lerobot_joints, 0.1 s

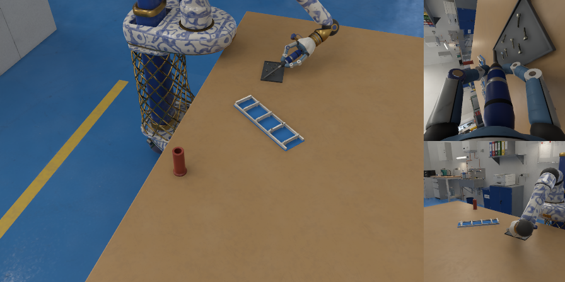R joints -19 78 -13 57 -22 100 -4, 487 -38 57, -60 -67 -43, 60 -3 -80, 20, tips 0 -17 145, 19 13 146, -12 9 146. Torso joints 524. Base. Camera 679 -1542 1056, -24 67 -71, 94 33 -1
{"j1.pos": -19.4, "j2.pos": 77.8, "j3.pos": -13.4, "j4.pos": 57.4, "j5.pos": -22.1, "j6.pos": 100.0, "j7.pos": -3.6, "grip.pos": 14, "thumb_x.pos": 0.0, "thumb_y.pos": -17.1, "thumb_z.pos": 145.0, "index_x.pos": 19.2, "index_y.pos": 12.5, "index_z.pos": 145.6, "middle_x.pos": -11.9, "middle_y.pos": 8.7, "middle_z.pos": 145.6, "t1.pos": 524.4, "forward.pos": 0.0, "left.pos": 0.0, "turn_left.pos": 0.0}

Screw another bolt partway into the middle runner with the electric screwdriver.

{"j1.pos": -20.4, "j2.pos": 78.0, "j3.pos": -15.6, "j4.pos": 57.5, "j5.pos": -20.4, "j6.pos": 99.7, "j7.pos": 4.7, "grip.pos": 13, "thumb_x.pos": 0.0, "thumb_y.pos": 9.5, "thumb_z.pos": 128.5, "index_x.pos": -16.9, "index_y.pos": -11.3, "index_z.pos": 114.6, "middle_x.pos": 21.0, "middle_y.pos": -7.5, "middle_z.pos": 120.5, "t1.pos": 524.4, "forward.pos": 0.0, "left.pos": 0.0, "turn_left.pos": 0.0}
